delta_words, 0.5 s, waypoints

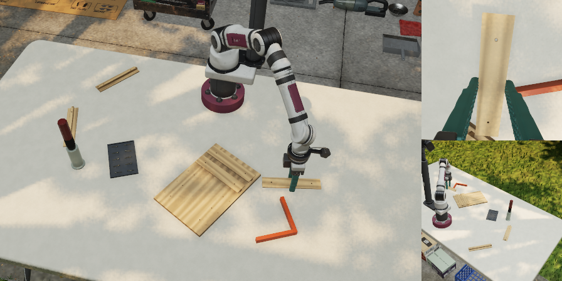R 273 1189 800, 2 100 0, -5 0 -100, 38. Camera 1241, 1 77 63, 100 -1 0

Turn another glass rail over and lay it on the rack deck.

R left 193 up 8 away 7 tipaway 1 cw 28 close 38
